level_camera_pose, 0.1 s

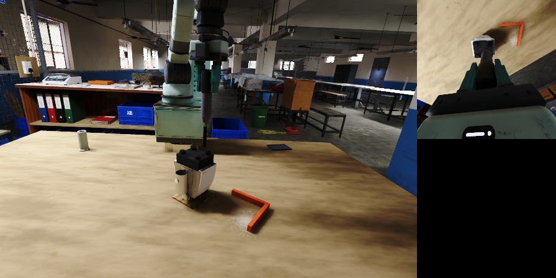R -1 55 622, 0 100 0, 87 1 -50, 37. Camera 413, 1 32 95, 100 -4 0
R500514405500600500587501450037

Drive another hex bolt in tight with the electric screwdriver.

R500513405500600500587500450000
